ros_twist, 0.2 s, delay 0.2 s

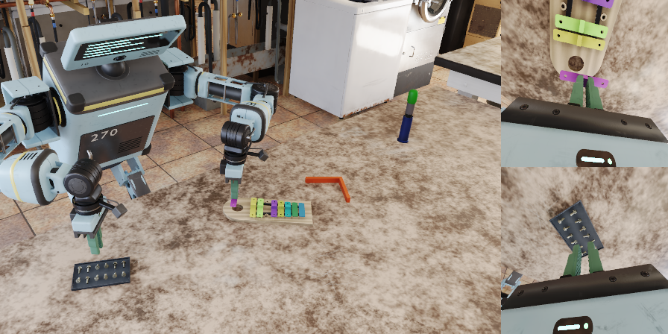R 550 -269 114, 0 0 -100, 75 -66 0, 14. L 533 180 83, 0 -1 -100, 73 -68 0, 7. Base. Camera 1482 -535 915, -66 54 -53, 62 78 3

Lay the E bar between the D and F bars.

right_twist: {linear: {x: 0.000, y: 0.000, z: 0.000}, angular: {x: 0.00, y: 0.00, z: 0.00}}
right_gripper: {position: 0.014}
left_twist: {linear: {x: 0.078, y: 0.145, z: -0.025}, angular: {x: 0.04, y: -0.01, z: 0.04}}
left_gripper: {position: 0.000}
cmd_vel: {linear: {x: 0.000, y: 0.000}, angular: {z: 0.00}}
